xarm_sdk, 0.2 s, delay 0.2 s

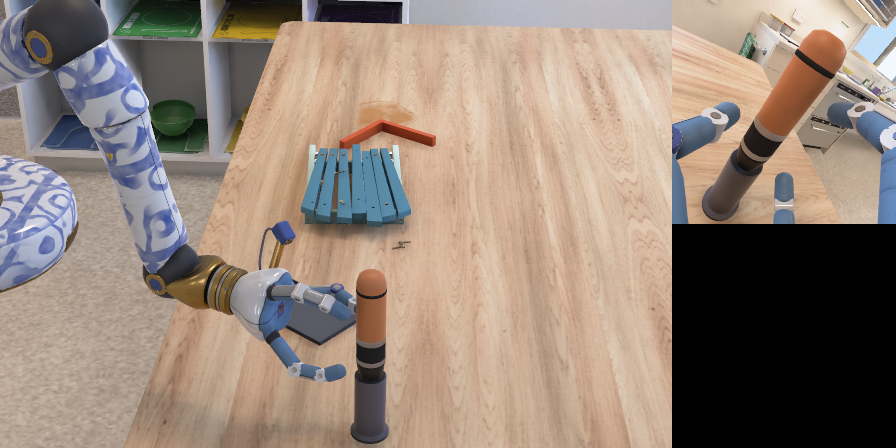R 657 -271 150, 92 -40 -6, -40 -92 1, 80, tips 0 -48 146, 41 24 147, -41 24 146. Base. Camera 732 -1375 903, -7 87 -48, 100 8 0
arm.set_servo_cartesian([656.6, -271.0, 149.8, 173.1, -86.8, -16.5])
arm.set_gripper_position(477)
arm.move_thumb(0.0, -48.0, 146.5)
arm.move_index(41.2, 24.1, 146.9)
arm.move_middle(-41.3, 24.0, 146.4)
base.move(0.0, 0.0, 0.0)

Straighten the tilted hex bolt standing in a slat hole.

arm.set_servo_cartesian([623.2, -256.8, 152.2, 173.9, -87.0, -17.3])
arm.set_gripper_position(478)
arm.move_thumb(0.0, -47.7, 146.5)
arm.move_index(41.6, 24.2, 146.9)
arm.move_middle(-41.2, 24.0, 146.4)
base.move(-0.1, 0.0, 0.0)
